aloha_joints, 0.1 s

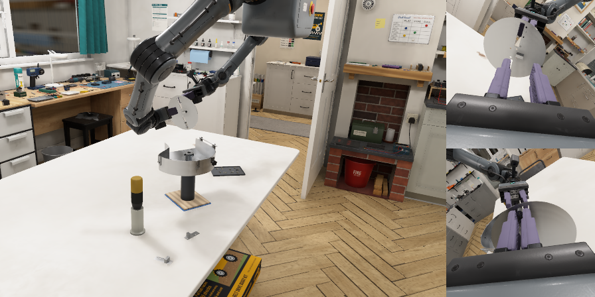R joints 51 49 -108 88 15 44 -110, 408 -84 327, 7 99 -12, 93 -11 -34, 9. L joints 36 40 -86 77 -6 52 -121, 395 37 293, 0 -100 -3, -90 -2 44, 32. Torso joints 686. Base. Camera -350 1265 652, 36 -87 -33, -91 -40 6
[0.621, 0.693, -1.507, 1.339, -0.107, 0.901, -2.109, 0.35, 0.892, 0.854, -1.891, 1.529, 0.268, 0.761, -1.926, 0.10, 0.686, 0.000, 0.000, 0.000]

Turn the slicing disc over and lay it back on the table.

[0.611, 0.655, -1.505, 1.318, -0.084, 0.907, -2.128, 0.35, 0.860, 0.771, -1.831, 1.440, 0.278, 0.864, -1.840, 0.00, 0.686, 0.000, 0.000, 0.000]
